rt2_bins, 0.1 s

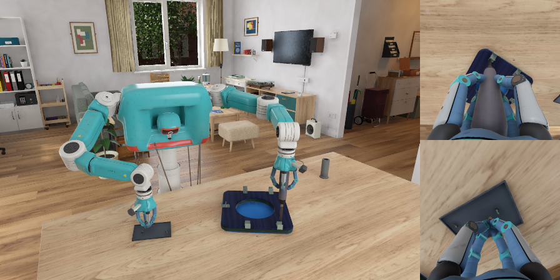R 448 -164 34, 0 0 -100, -99 -12 0, 0, tips 0 -4 123, 5 0 123, 0 6 124, -6 0 124. L 609 333 194, -2 0 -100, 82 -57 -1, 22, tips 0 17 122, 18 0 122, 0 -18 122, -17 0 122. Base. Camera 1446 -210 703, -91 28 -32, 30 95 -2

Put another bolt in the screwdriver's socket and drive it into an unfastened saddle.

0 128 128 132 128 128 128 255 128 128 128 128 128 128 128 128 128 128 128 128 128 128 127 128 128 128 241 128 128 128 128 128 128 128 128 128 128 128 128 128 128 128
